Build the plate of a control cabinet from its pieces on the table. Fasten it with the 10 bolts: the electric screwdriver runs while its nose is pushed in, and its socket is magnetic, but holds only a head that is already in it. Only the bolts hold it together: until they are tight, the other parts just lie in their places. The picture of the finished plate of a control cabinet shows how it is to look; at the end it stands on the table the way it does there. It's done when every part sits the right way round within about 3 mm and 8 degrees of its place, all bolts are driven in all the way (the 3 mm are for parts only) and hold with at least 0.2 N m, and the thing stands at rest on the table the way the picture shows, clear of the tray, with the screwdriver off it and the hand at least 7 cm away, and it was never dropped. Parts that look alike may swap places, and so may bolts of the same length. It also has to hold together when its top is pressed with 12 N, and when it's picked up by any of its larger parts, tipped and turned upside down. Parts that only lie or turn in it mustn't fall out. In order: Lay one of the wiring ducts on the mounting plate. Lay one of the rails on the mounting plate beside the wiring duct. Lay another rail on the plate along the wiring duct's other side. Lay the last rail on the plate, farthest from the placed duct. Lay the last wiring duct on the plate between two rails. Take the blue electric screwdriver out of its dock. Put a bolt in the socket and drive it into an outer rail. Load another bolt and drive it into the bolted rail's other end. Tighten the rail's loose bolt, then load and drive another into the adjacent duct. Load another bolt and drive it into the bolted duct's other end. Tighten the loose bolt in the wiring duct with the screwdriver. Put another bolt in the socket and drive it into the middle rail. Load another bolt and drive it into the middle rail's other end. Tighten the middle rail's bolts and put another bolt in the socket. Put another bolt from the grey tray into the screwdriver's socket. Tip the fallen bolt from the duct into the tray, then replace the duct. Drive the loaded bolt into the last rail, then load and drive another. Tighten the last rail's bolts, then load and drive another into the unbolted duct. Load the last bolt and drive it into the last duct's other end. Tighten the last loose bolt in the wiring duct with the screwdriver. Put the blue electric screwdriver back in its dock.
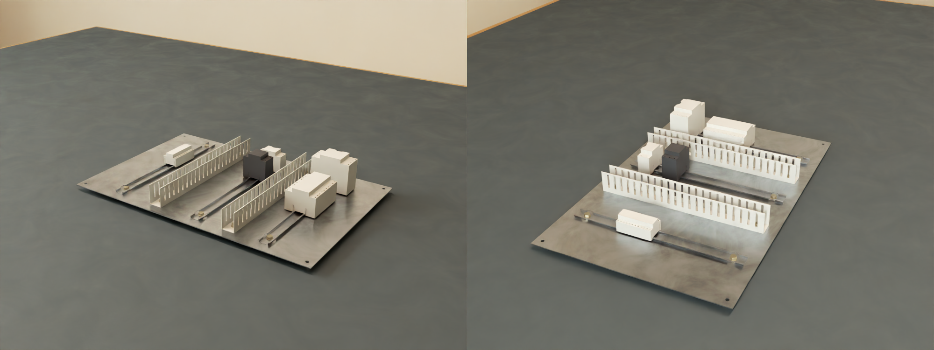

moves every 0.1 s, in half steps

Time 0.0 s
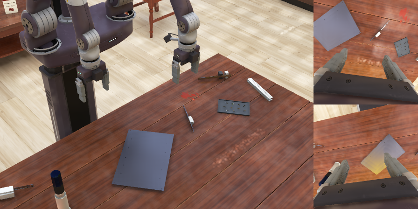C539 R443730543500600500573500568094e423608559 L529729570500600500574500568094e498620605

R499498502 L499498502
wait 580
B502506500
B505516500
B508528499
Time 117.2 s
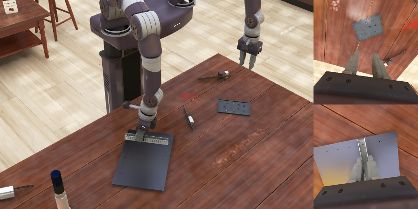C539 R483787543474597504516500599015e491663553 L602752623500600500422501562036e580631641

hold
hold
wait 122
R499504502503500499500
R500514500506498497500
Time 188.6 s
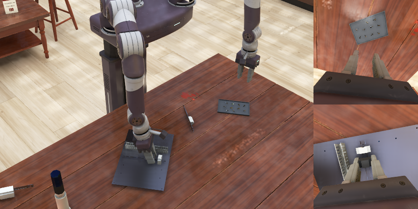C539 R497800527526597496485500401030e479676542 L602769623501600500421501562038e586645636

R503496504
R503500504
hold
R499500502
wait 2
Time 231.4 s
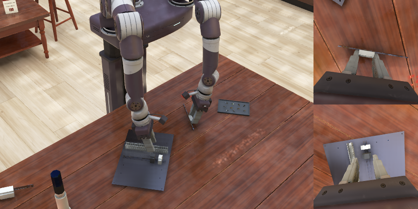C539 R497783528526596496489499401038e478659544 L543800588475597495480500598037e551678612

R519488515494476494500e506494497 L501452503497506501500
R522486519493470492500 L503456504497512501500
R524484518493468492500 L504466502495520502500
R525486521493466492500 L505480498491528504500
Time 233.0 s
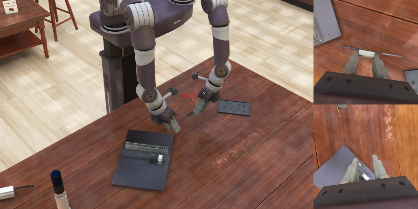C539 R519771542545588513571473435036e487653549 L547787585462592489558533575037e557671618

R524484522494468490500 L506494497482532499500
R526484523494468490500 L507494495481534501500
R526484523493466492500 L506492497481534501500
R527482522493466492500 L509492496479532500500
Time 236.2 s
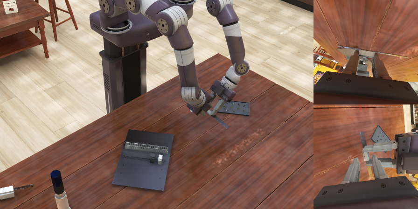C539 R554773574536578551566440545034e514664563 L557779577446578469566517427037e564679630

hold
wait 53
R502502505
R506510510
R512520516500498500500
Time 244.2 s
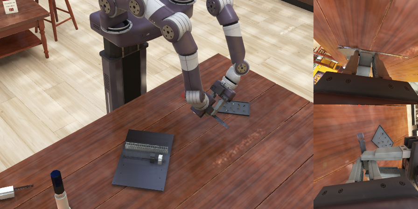C539 R558782580535578551566440546019e518672567 L557779577446578469566517427037e564679630

L499498502500500500515
L499498502500500500512
hold
hold
L499496502
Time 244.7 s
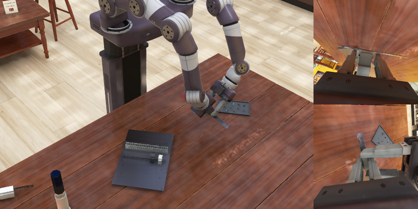C539 R559782580535578551566440546019e518672567 L557779577446578469566517427049e565679630

L503492504
R497498501502502501500 L511484508
R494500499502504505500 L522470514501502498500
R489500499501508510500 L530462521502502496500e518460505
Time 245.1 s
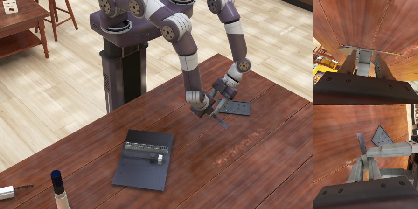C539 R558782579535578552567440545019e518672567 L559777578446578469566517427049e566676631

R481502497501514514500 L539466533508500493500
R477504492500518521500 L547474544514500487500
R471504491502522526500 L549486556520500481500
R469500490503526527500 L554492564522500476500
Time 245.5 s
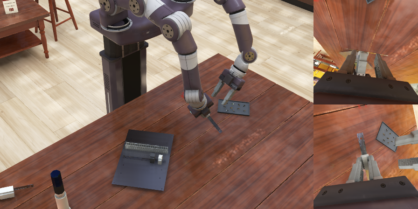C539 R554783578530582548580451534019e517670566 L569771587453585476568517428049e569667634

R466500491503528527500 L558496568523500474500
R469502490501526528500 L562498570523502471500
R469502490499526527500 L564498571522502469500
R467502489499528527500 L565498572520502468500
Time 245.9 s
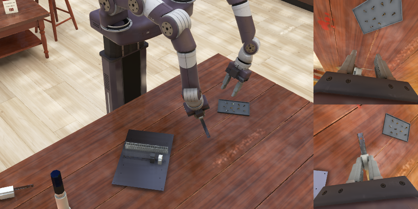C539 R547783575523587544593468516019e517668565 L582770602471595490571514431049e571659637

R467502489498530524500 L568496576516502467500
R470502488498530524500 L567496578512504470500
R470502488496528523500 L563496573508504473500
R470502488496530523500 L554496559505502475500
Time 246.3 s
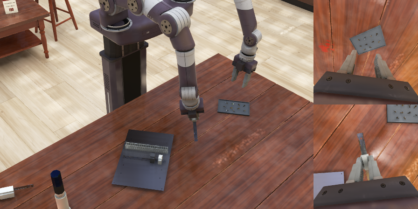C539 R541784572516591539599485495019e516665564 L596770617491600498572505430049e573654643

R468502487496530523500 L537496541503502481500
R468502487495530522500 L523496524502502488500
R468502487496532520500 L509496512
R468502487494532519500
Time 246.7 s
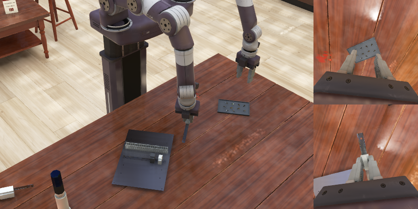C539 R535785570510593534597498475019e515664563 L602770623500600499571499430049e573652646

R467502489494532519500
R466500491492534518500
R466500488491534516500
R466500488491534516500
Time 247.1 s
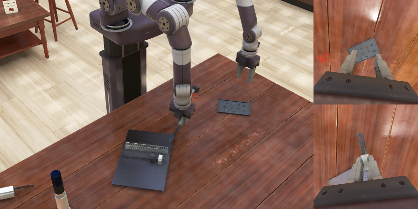C539 R528785567505596527585510449019e514662562 L602769623500600499571499430049e573652646

R467500489492534514500
R468500487492534514500
R467502489491534513500
R467502489491534513500
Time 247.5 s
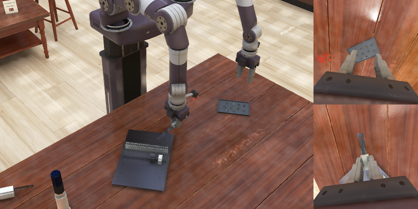C539 R521786564501598520568514428019e513661560 L602769623500600499571499430049e573652646

R466502488490534510500
R466502488491536509500
R466500488491536509500
R464500491491536509500
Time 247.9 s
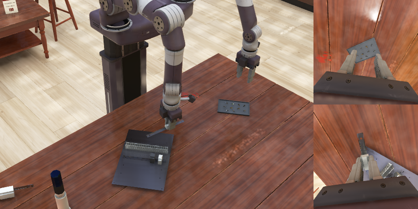C539 R515786561499599514546513412019e510660558 L602769623500600499571499430049e573652646

R465500490492536507500
R465500490494536506500
R465500490494536506500
R466502491493536505500
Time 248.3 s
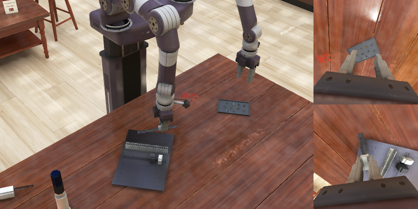C539 R508787558497599510521510403019e506660556 L602769623500600499571499430049e573652646

R466502491491538504500
R467502489490536501500
R471500491489532499500
R474500493490528497500
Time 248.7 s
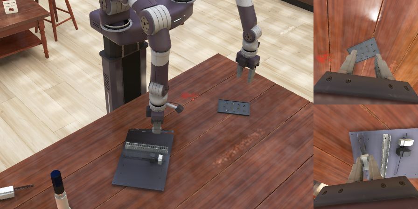C539 R501787555498600504494504400019e499660559 L602769623500600499571499430049e573652646

R481500494492520498500
R488500498494512499500
hold
hold
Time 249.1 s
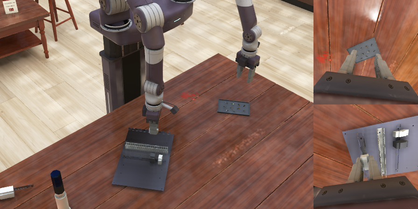C539 R499788554500600499484499401019e494661562 L602769623500600499571499430049e573652646

hold
hold
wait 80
R497502501
R497508501
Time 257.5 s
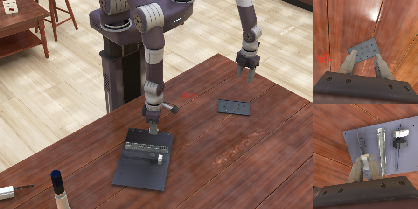C539 R499788554500600500484499401019e494661562 L602769623500600499571499430049e573652646

R497518501501500498500
R497534501
R498544499
R498544499
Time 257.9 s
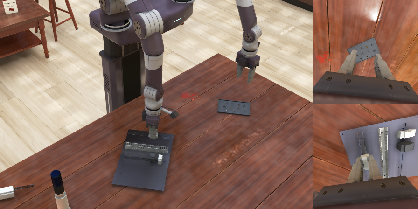C539 R498795554500600500484500401019e494668561 L602769623500600499571499430049e573652646

R499536502
R499526502
R499516502
R498508499
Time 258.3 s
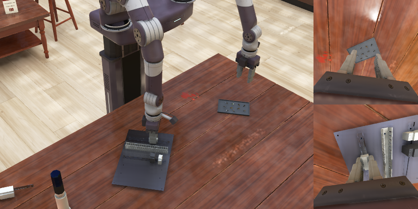C539 R498801554500600500484500401019e493674562 L602769623500600499571499430049e573652646

hold
R500502500
hold
hold
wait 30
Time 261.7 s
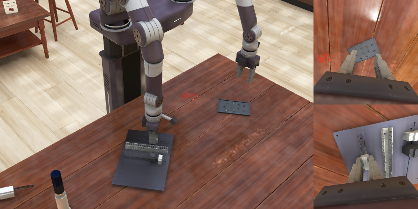C539 R498801554500600500484500401019e493675562 L602769623500600499571499430049e573652646

hold
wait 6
R499502502500500500515
R499502502500500500508
hold
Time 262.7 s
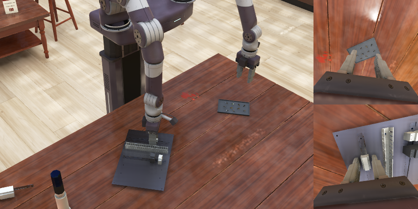C539 R498802554500600500484500401034e494675562 L602769623500600499571499430049e573652646

hold
hold
hold
hold
hold
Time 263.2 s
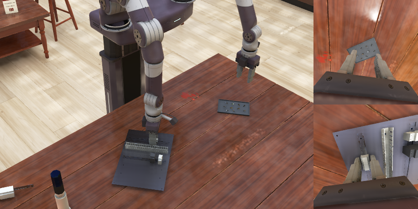C539 R498802554500600500484500401027e493675562 L602769623500600499571499430049e573652646

R497496501
R497486501
R496470503
R498448504
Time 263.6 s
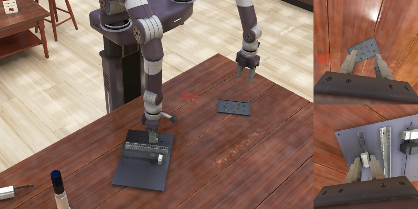C539 R498799554500600500484500401027e493672562 L602769623500600499571499430049e573652646

R499430502
R499432502
R498446504
R500470504
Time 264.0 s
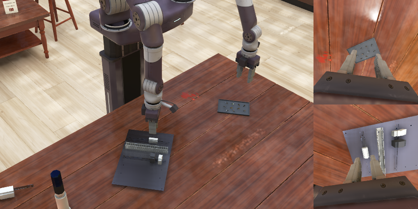C539 R498785554500600500484500401027e493659562 L602769623500600499571499430049e573652646

hold
hold
hold
hold
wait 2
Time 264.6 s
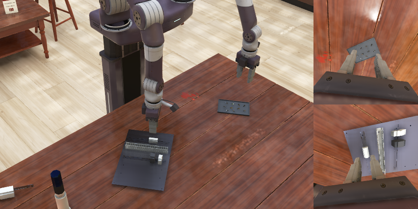C539 R498785554500600500484500401027e493658562 L602769623500600499571499430049e573652646

hold
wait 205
R497496501
R497486501
R497470501
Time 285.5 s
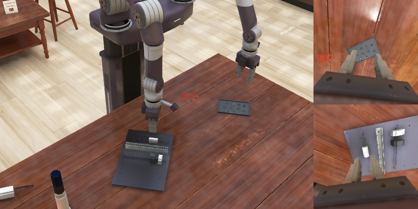C539 R498783554500600500484500401027e493657562 L602769623500600499571499430049e573652646

R497446501
R498424499
R500408500
R499400502
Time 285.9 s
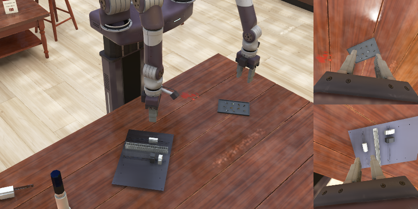C539 R498766553501600500484500401027e493642562 L602769623500600499571499430049e573652646

R498414504
R498434504
R498446504
R497456505
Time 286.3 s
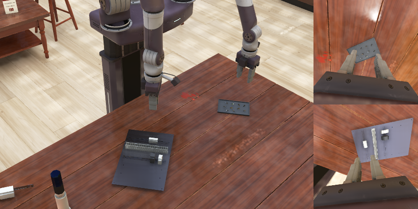C539 R498751553501600500484500401027e493626562 L602769623500600499571499430049e573652646

R496470507
R499478506
R498484504
Re499496502
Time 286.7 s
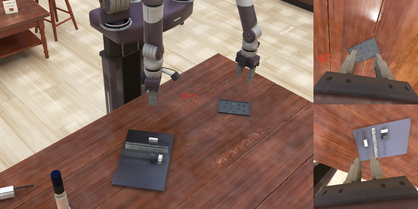C539 R498747554501600500484500401027e493621562 L602769623500600499571499430049e573652646

Re497502505
R498502504e494506511
Re494502511
Re494502511
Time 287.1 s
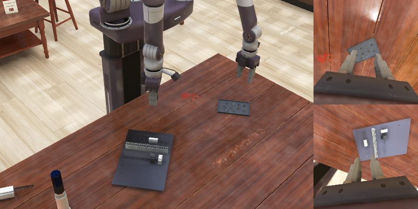C539 R498747554500600500484500401027e493620562 L602769623500600499571499430049e574652646

Re495502509
hold
B500498500
B500492500
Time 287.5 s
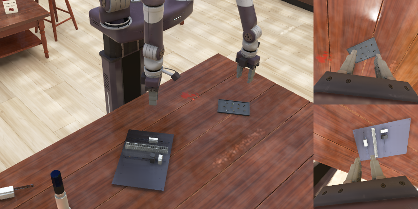C539 R498747553500600500484500401027e493620561 L602769623500600499571499430049e574652645

B500484500
B500476500
B500469500
B500462501
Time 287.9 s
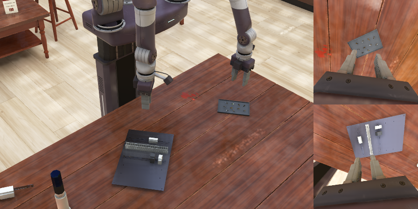C539 R490747546500600500484500401027e486620555 L594769616500600499571499430049e567652639

B501455501
B501449501
B500444500
B500439500
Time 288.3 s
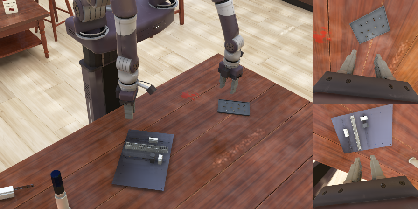C539 R474747531500600500485500401027e471620541 L578769601500600499571499430049e551652625

B500435501
L496498500 B500431501
B500429501
B501427500
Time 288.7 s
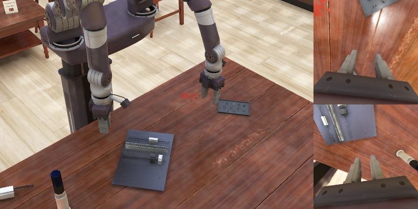C539 R452747512500600500485500401027e450620522 L556769581500600499571499430049e530652606

B501426500
B500426501
B500427501
B500428501
